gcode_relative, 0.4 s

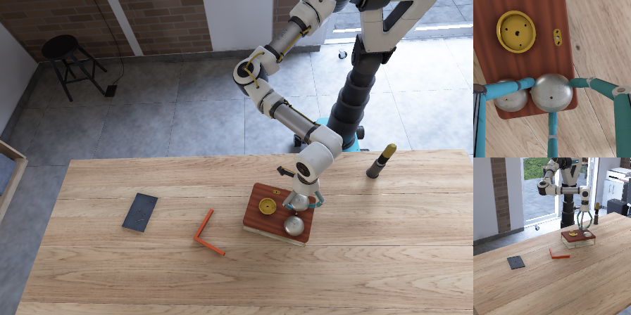R 583 -328 866, 0 -1 -100, -55 83 -1, 66, tips 0 -40 199, 33 21 200, -33 20 199. Base. Camera 936 -462 1808, -49 -9 -86, -2 100 -9

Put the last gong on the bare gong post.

G91 G1 X-0.3 Y-0.6 Z-9.8 A0.0 B0.0 C0.0 S50.9
M100 (middle) 0.5 0.4 -0.9
